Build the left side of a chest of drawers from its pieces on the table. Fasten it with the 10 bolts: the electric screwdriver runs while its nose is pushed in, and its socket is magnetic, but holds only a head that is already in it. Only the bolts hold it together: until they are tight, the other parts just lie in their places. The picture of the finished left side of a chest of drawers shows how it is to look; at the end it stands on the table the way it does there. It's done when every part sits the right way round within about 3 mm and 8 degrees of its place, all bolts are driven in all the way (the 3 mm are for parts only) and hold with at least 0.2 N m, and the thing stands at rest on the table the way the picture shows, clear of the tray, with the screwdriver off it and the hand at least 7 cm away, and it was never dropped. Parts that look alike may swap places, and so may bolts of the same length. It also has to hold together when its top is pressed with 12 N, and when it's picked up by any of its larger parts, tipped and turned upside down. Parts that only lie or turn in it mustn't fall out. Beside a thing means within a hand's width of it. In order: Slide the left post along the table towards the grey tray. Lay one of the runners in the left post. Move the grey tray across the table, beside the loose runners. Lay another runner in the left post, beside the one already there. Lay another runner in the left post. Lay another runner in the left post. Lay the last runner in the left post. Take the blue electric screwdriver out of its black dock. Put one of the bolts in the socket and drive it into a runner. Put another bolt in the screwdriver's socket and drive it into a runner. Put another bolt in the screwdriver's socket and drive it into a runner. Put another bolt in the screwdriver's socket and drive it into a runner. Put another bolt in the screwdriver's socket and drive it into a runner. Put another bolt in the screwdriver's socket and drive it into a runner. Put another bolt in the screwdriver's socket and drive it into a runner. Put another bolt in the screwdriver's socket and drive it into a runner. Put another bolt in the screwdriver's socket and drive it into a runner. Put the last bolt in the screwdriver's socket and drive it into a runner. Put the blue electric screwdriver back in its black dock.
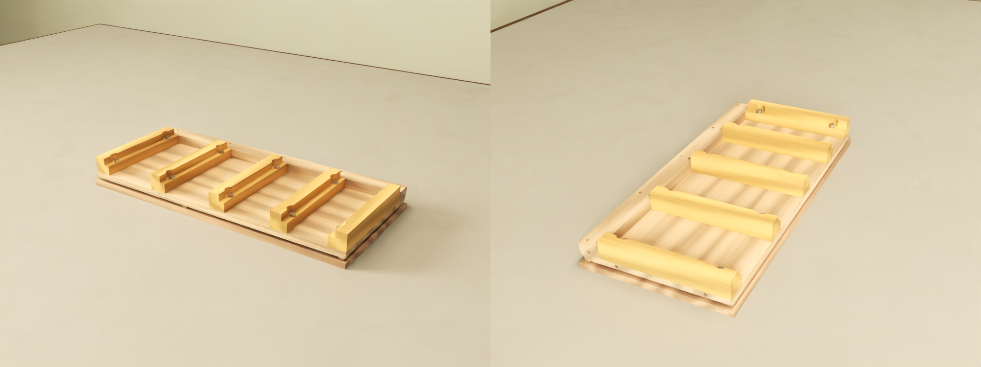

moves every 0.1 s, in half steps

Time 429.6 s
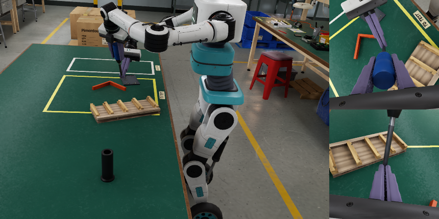C527 R455653634485556418402500518002e518604741 L453623618508589545593510465035e498573532

L502500502498482490500
hold
hold
L502502500500500500500
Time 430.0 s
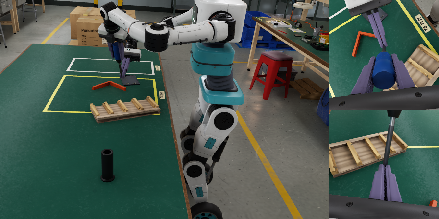C527 R455653634485556418402500518002e518604741 L453623618508589545595507469035e498573532

hold
hold
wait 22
R500498500498500500515
R500498500498500500507
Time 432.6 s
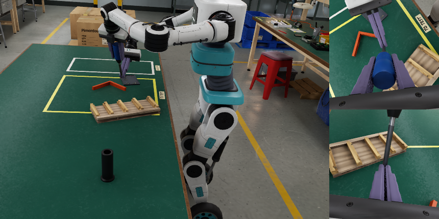C527 R455653634485556418402500518002e518604741 L453623618508589545595508469035e498573532

hold
L500500502
hold
hold
